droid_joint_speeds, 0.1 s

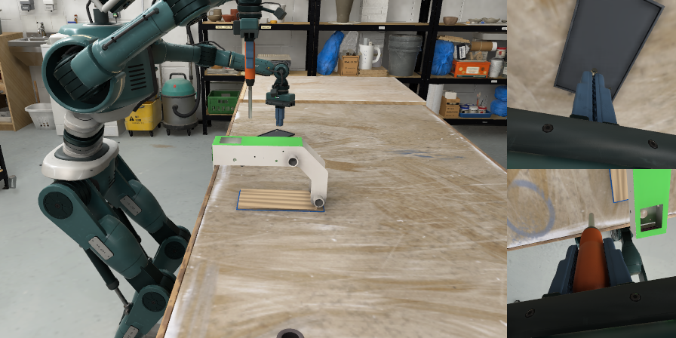R joints 123 9 -97 79 -58 95 69, 433 13 364, 0 0 -100, 0 -100 0, 29. L joints 75 55 -85 57 -89 79 -121, 533 464 53, -1 -8 -100, -85 53 -4, 2. Torso joints 353. Base. Camera 487 -1218 560, -3 92 -39, 100 4 0

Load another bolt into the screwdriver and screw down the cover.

[0.00, 0.00, 0.00, 0.00, 0.00, 0.00, 0.00, 1.00, -0.04, 0.18, 0.21, 0.60, 0.43, 0.11, 0.62, 1.00, 0.000, 0.000, 0.000, 0.00]
